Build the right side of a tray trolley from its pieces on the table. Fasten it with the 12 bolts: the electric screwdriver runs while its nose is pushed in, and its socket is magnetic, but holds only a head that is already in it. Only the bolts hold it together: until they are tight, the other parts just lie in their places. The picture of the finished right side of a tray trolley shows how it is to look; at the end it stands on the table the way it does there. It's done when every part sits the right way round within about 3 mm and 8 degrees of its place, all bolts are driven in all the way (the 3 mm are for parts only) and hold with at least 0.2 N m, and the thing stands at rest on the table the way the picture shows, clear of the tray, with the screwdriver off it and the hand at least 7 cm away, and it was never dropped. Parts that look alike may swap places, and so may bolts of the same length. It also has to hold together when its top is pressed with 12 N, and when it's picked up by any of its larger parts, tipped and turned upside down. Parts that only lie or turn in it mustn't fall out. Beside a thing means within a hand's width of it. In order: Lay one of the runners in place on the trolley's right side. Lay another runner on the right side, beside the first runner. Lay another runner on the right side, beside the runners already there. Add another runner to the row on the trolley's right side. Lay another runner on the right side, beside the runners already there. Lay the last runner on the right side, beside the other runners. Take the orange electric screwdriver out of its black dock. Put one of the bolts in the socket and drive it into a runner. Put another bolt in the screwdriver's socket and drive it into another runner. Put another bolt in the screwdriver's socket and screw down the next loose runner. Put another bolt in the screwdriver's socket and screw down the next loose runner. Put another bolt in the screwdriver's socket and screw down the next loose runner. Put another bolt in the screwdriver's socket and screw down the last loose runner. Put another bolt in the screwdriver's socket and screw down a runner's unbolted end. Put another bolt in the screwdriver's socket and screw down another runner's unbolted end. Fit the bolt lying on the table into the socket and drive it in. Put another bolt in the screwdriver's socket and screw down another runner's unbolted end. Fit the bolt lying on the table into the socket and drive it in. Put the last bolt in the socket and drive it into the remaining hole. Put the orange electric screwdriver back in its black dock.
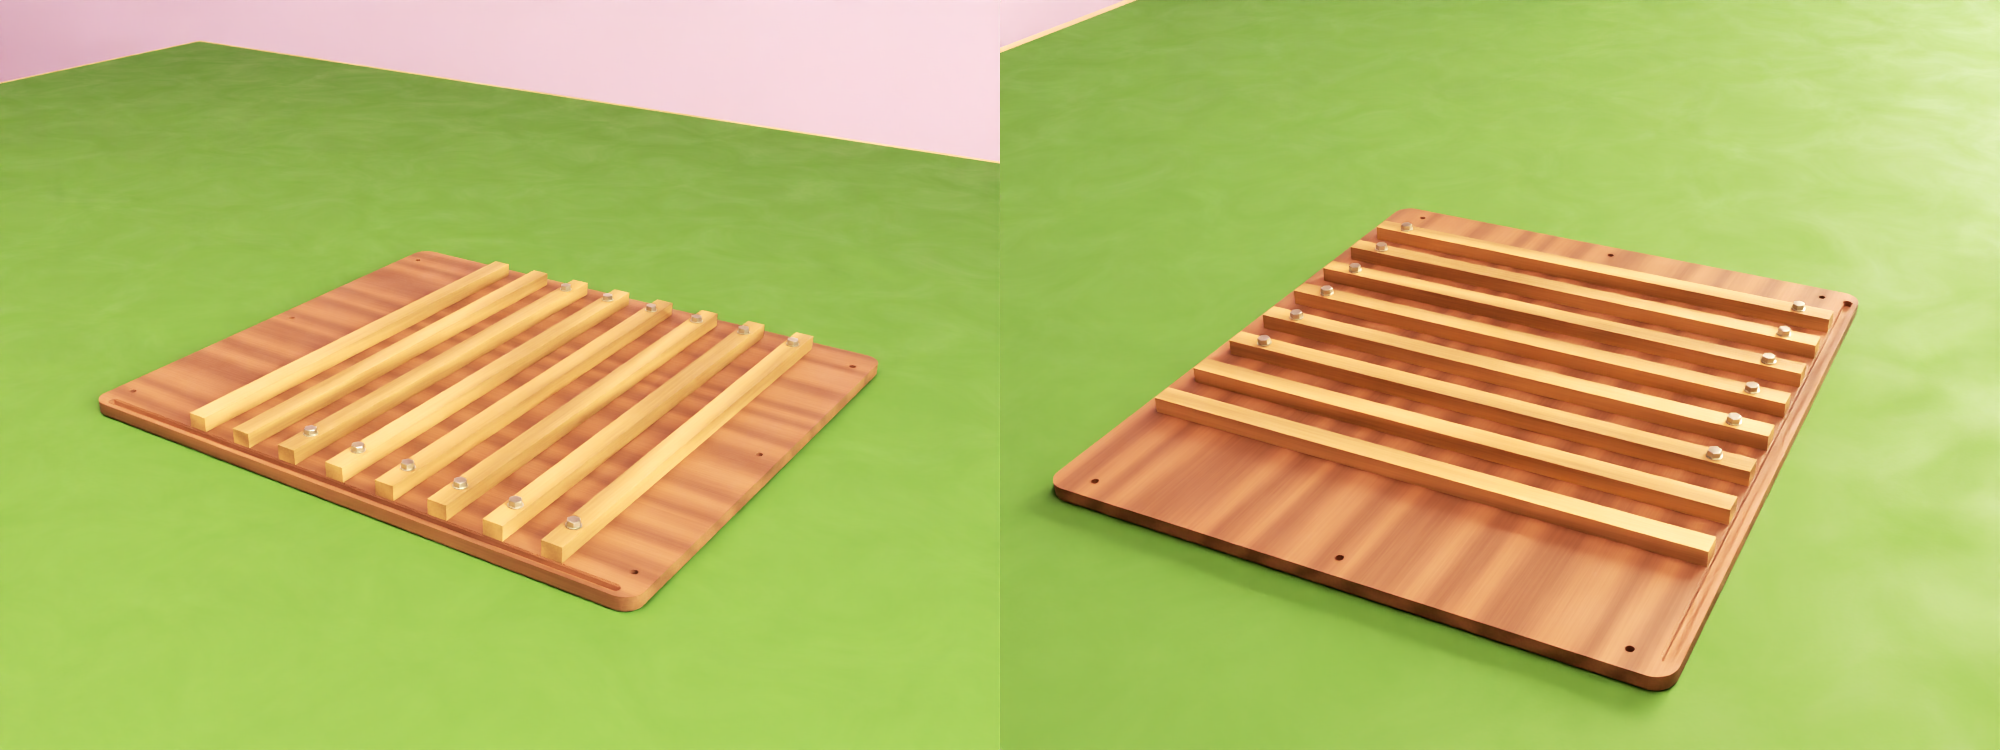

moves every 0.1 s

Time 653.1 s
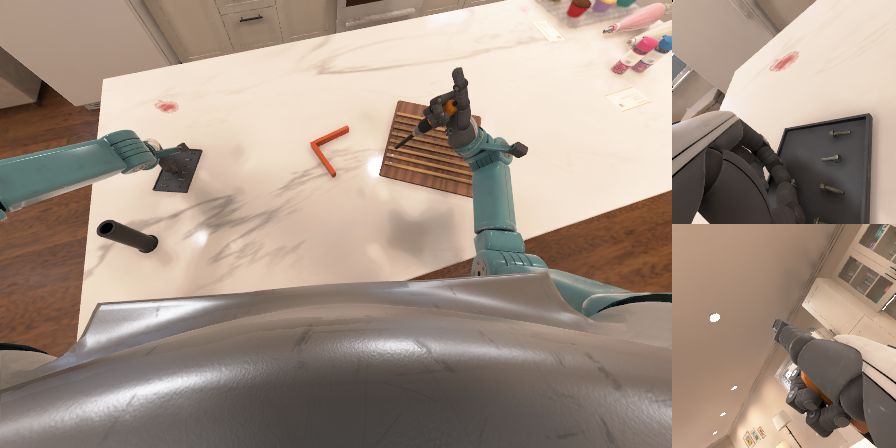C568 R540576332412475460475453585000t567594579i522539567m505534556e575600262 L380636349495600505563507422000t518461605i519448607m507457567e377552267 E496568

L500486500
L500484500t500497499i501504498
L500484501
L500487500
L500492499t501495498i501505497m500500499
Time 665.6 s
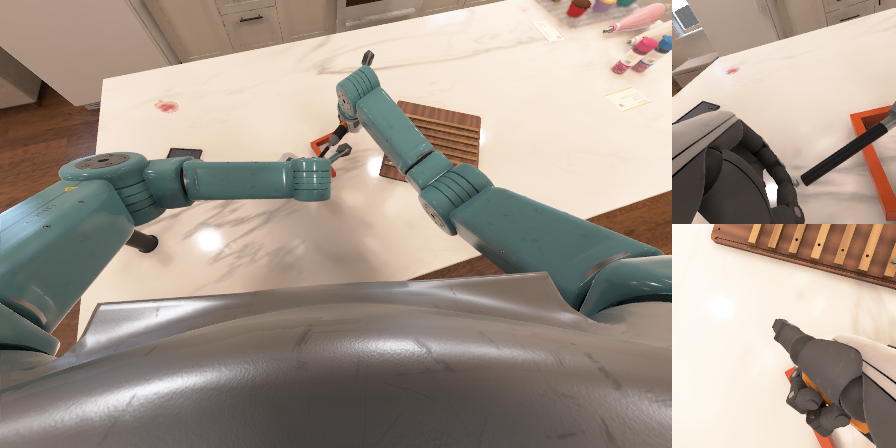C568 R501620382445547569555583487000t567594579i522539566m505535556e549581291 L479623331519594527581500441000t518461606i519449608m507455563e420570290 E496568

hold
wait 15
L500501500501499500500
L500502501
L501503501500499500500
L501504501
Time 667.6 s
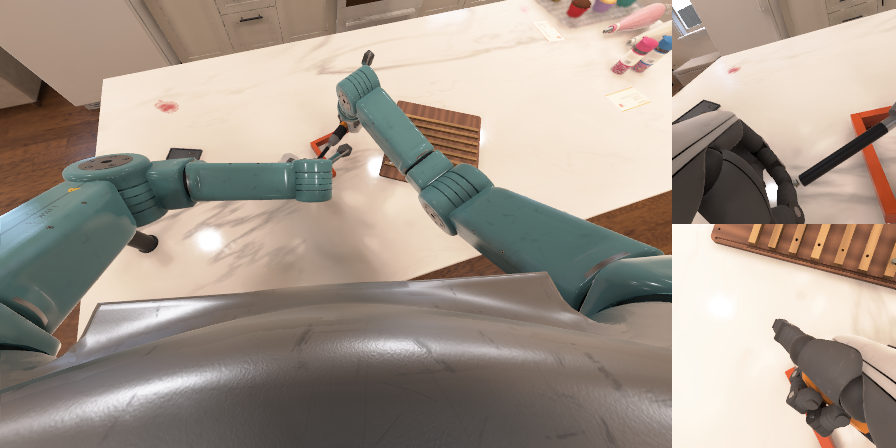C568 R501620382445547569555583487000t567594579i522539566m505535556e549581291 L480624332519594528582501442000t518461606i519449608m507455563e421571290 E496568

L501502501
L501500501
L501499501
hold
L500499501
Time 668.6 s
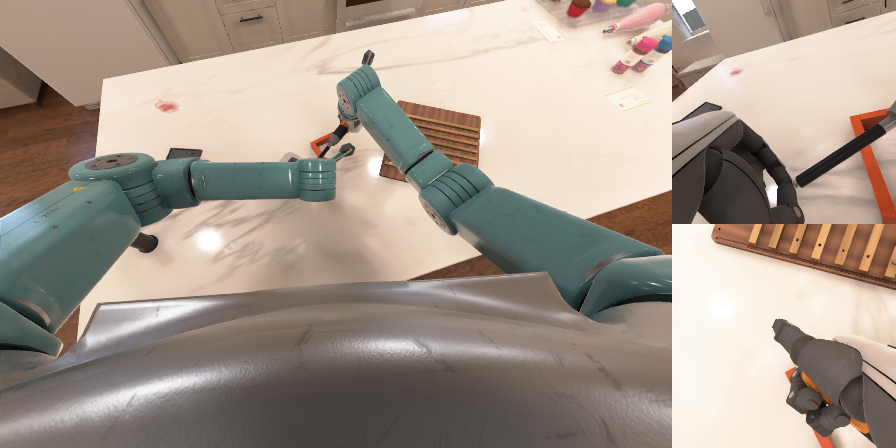C568 R501620382445547569555583487000t567594579i522539566m505535556e549581291 L480623332517594529582503443000t518461606i519449608m507455563e422571291 E496568

L500502501
L500502502499500498500
R500499499 L499502502498501497500
L498502501497501496500
L499501501497500496500
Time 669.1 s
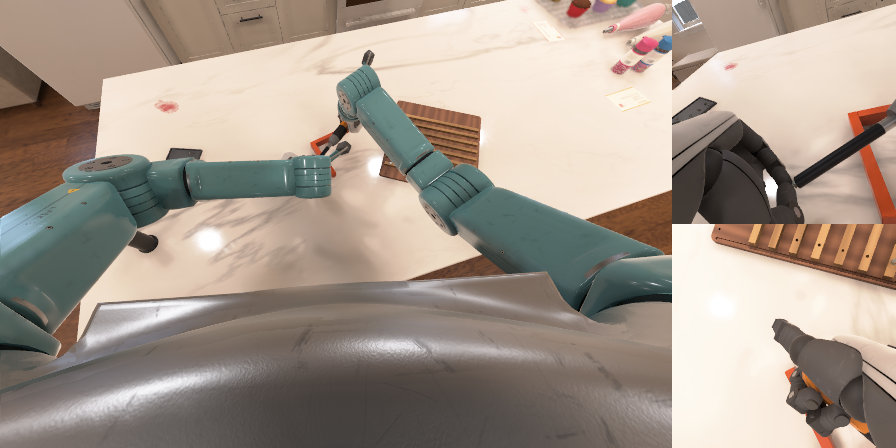C568 R501620382445547569555583487000t567594579i522539566m505535557e549582291 L480624333521594526582498442000t518461606i519449608m507455563e421571290 E496568

L501499500497500497500
L501499499501500501500
L501498499506499508500e512498504
L502499499506499508500
L501499500503499504500
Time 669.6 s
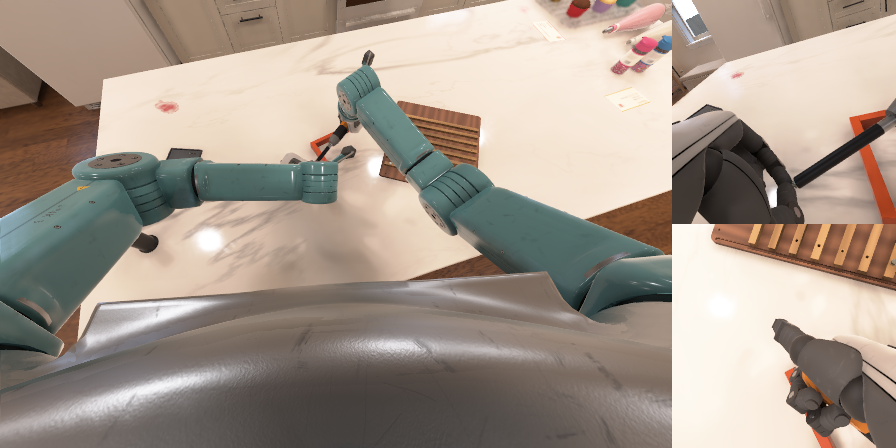C568 R501620382445547569555583487000t567594579i522539566m505535556e549582291 L480624333515594531582506443000t518461606i519449608m507455563e423571291 E496568

L500500500
hold
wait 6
Li501504498
hold
Lt500497498i500503499
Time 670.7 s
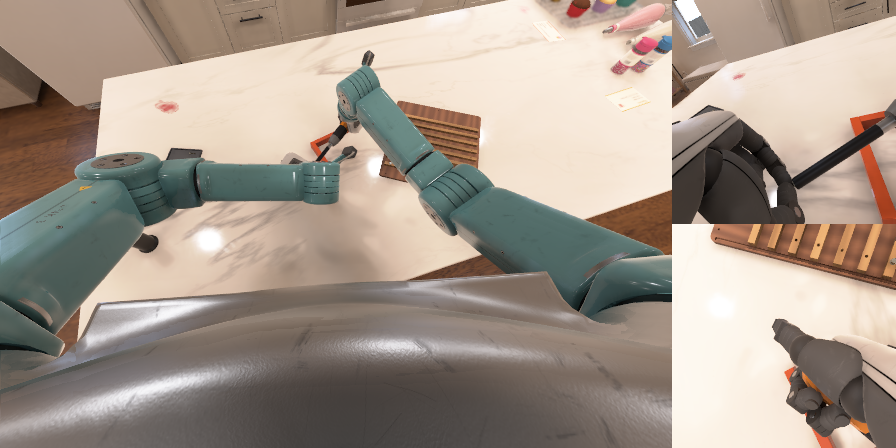C568 R501620382445547569555583487000t567594579i522539566m505535556e549582291 L480624333514594531582506444000t518461606i519449608m507455563e424571291 E496568

Lt500499500i500501500
Lt500501500i500499500
Lt500502500i500498500
Lt500503500i500497500
Lt500504500i499497500
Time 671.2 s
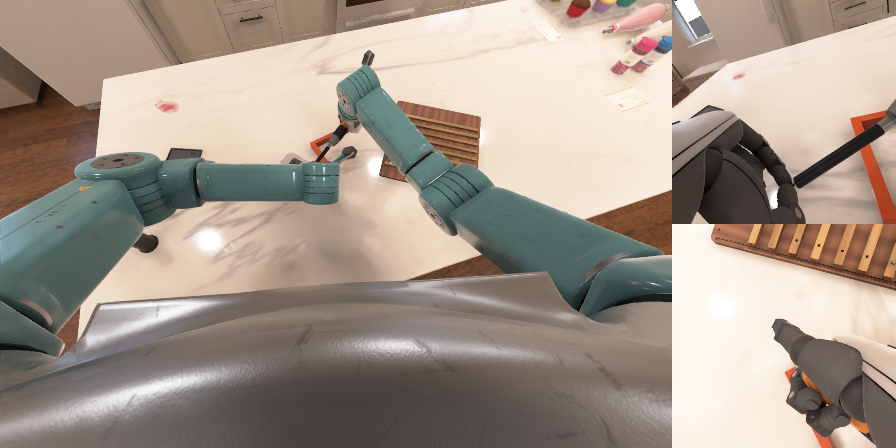C568 R501620382445547569555583487000t567594579i522539566m505535556e549582291 L480624333514594531582506444000t518462606i519447608m507455563e424571291 E496568

Lt500504500i499493500m500501504
Lt500502500m500502507
Lm500501507
Lm500500506
Lm500500502
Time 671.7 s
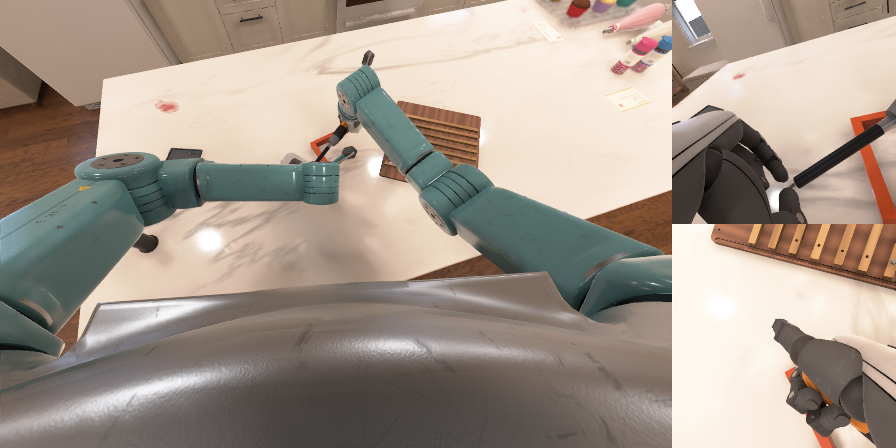C568 R501620382445547569555583487000t567594579i522539566m505535556e549582291 L480624333514594531582506444002t518465606i518440608m507456570e424571291 E496568

Lm500500502
Lm500500502
hold
Lm500500502
hold
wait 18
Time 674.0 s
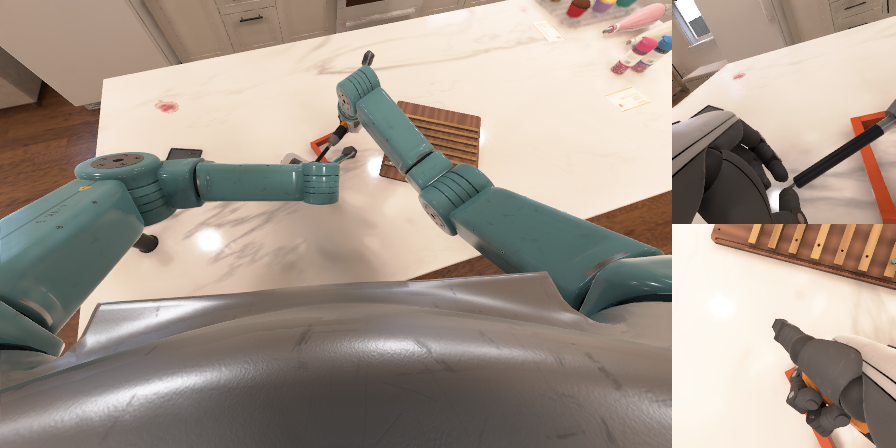C568 R501620382445547569555583487000t567594579i522539566m505535556e549582291 L480624333514594531582506444002t518466606i518440608m507457574e424571291 E496568

hold
hold
hold
hold
hold
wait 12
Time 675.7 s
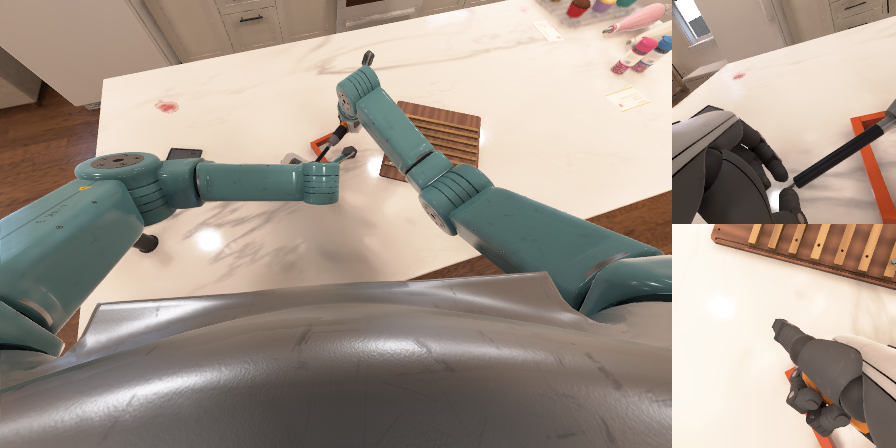C568 R501620382445547569555583487000t567594579i522539566m505535556e549582291 L480624333514594531582506444002t518466606i518440608m507457574e424571291 E496568

hold
hold
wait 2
R501499501
R503499504
R506498508
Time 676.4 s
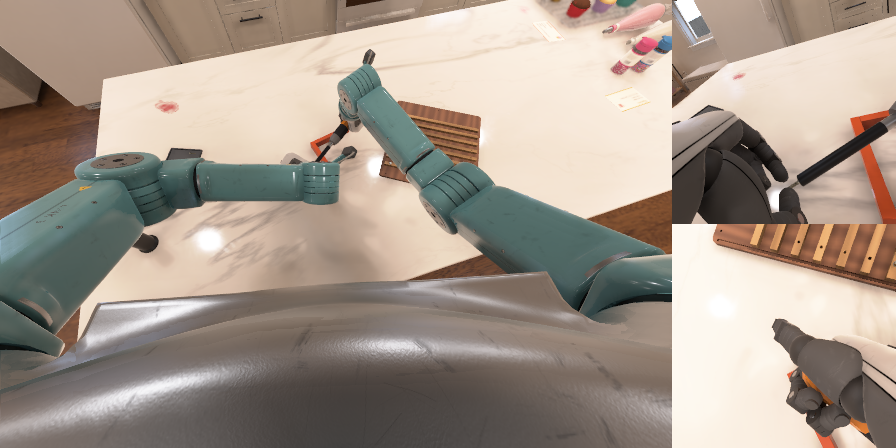C568 R502620383445547569555583487000t567594579i522539566m505535556e549581291 L480624333514594531582506444002t518466606i518440608m507457574e424571291 E496568

R508497511
R509493514502498500500 L498500501500501500500
R509488516505496500500 L495498502499502500500
R508480515509492501500 L487494506499505501500
R505473514514488502500 L479489511499508501500
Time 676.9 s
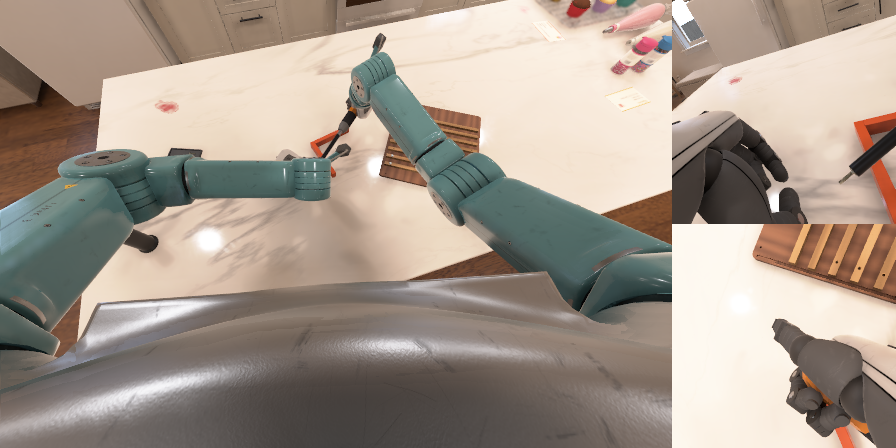C568 R506613391438539568554584501000t567594579i522539566m505535556e552579294 L476622335515594530579506439002t518466606i518440608m507457574e421569291 E496568

R503468510519485503500 L469485515498512501500
R502463507522483503500e530508494 L461482519497515502500e453471494
R503462502522482503500 L455480520496517503500
R503463498523481503500 L453480520496518503500
R505466493523481504500 L451483519497519503500e454470478
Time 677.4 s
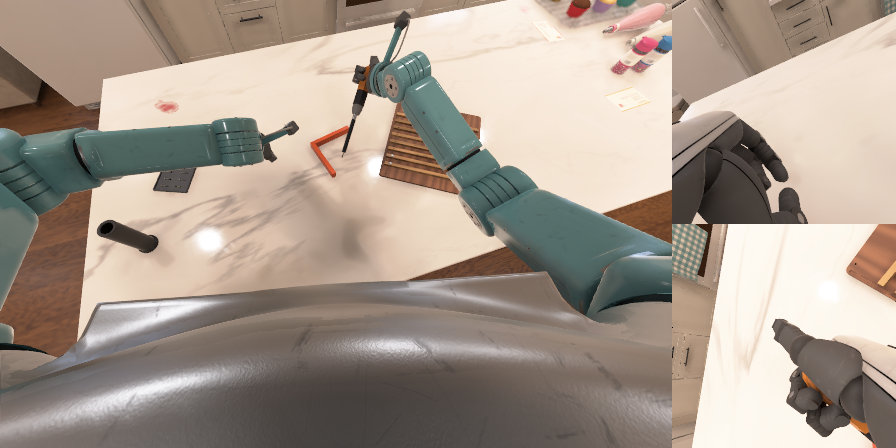C568 R506594393419512557544577546000t567594579i522539566m505535556e567582291 L457614344518596520560505420002t518466606i518440608m507456574e397555286 E496568

R507467489523481504500e538499492 L450485518497520503500
R509470485523481503500 L449488516497520503500
R511473481523481503500 L449490514497520504500
R512480480520484503500 L455495510498518504500
R513486483515487503500 L463499506499515503500
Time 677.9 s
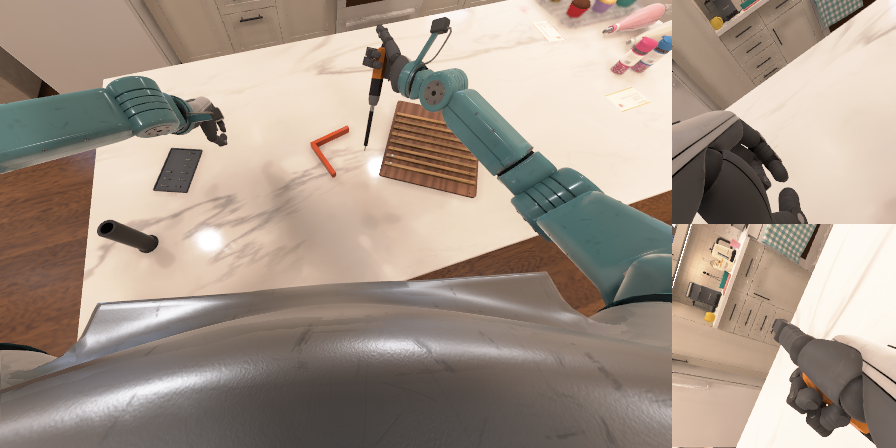C568 R511578382404488524516548586000t567594579i522539566m505535556e588579287 L428608352516598508525504403002t518466606i518440608m507456574e379543273 E496568

R511490485513489502500i500502494e515499493 L468501504499513503500
R512489484514488501500 L467503503498514503500
R514490477517485502500e486529479 L460507501498517504500
R520491472521483503500 L455509500499519504500
R523496470521483503500 L455512498500519504500e494494490
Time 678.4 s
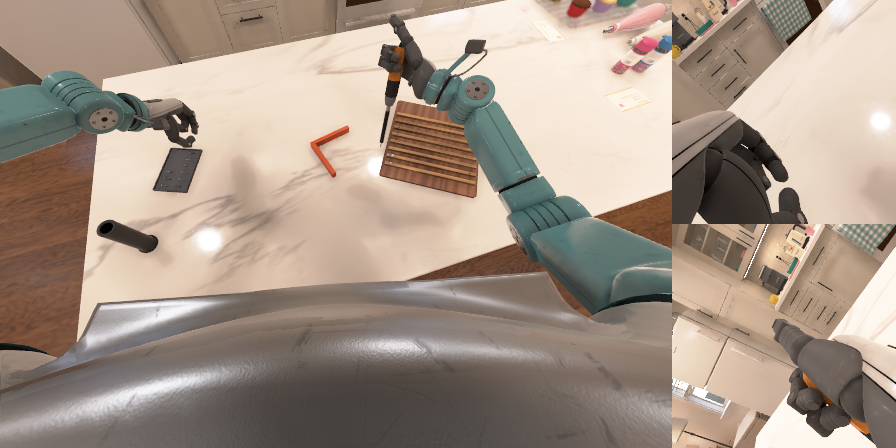C568 R519573369402481495491519598000t567594579i522538565m505535556e588586279 L407611352511599501495502400002t518466606i518440608m507456574e373540265 E496568

R524498472521484503500 L456515496500518505500
R522502475518485503500 L456517494500518505500
R518505478515487502500 L458520492500518505500
R514507483512490501500 L461520492501517504500
R509509489507493500500 L464519491501516504500
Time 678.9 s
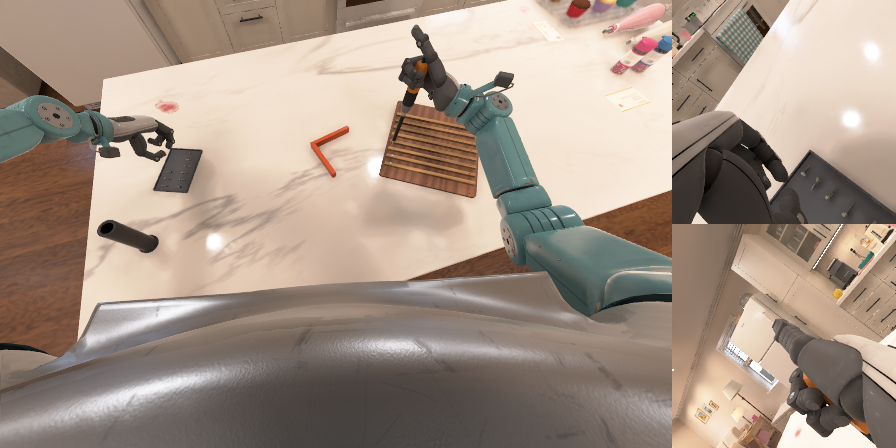C568 R530575357407482469470491595000t567594579i522538565m505535556e585589277 L384621349503600500464501407002t518466606i518440608m507456574e372544262 E496568

R504508494504496500500 L471516493501513503500
R501506497 L481511495500509502500
R500504499 L490506497500506502500
L496502499
hold
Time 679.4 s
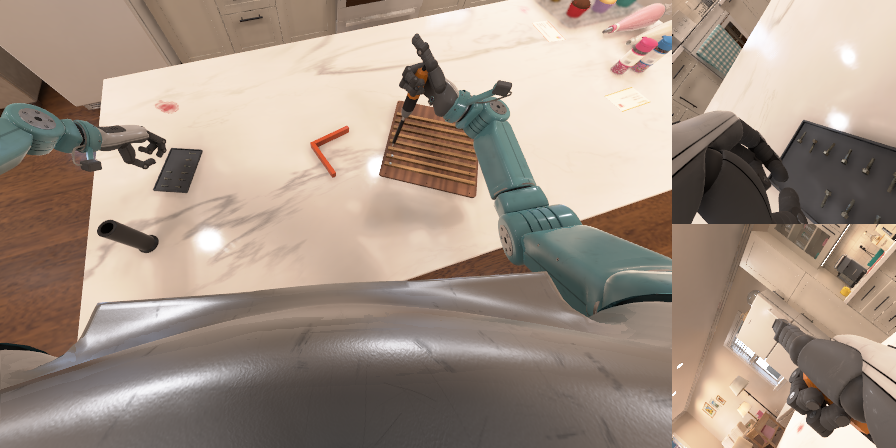C568 R530577356407483467468489594000t567594579i522538565m505535556e584589278 L377626347500600500453500412002t518466606i518440608m507456574e374549263 E496568

hold
hold
hold
R500499500501500499500
hold
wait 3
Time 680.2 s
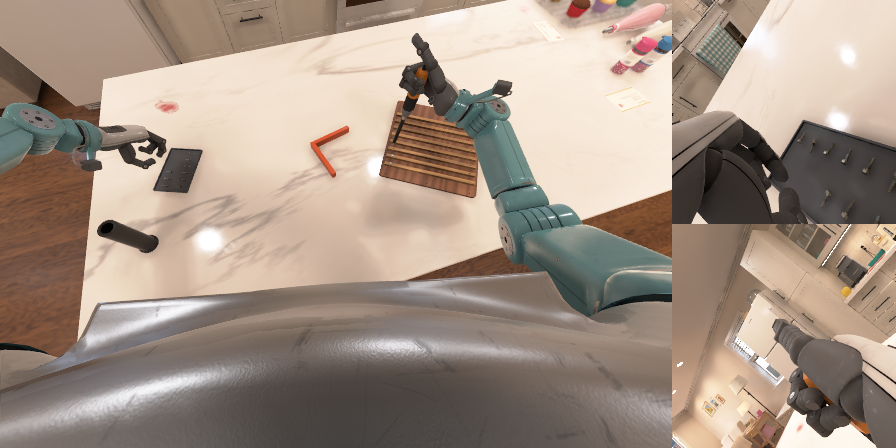C568 R530577356407484466468488594000t567594579i522538565m505535556e584588278 L377626347499600500453500412002t518466606i518440608m507456574e374549263 E496568

hold
hold
hold
hold
hold
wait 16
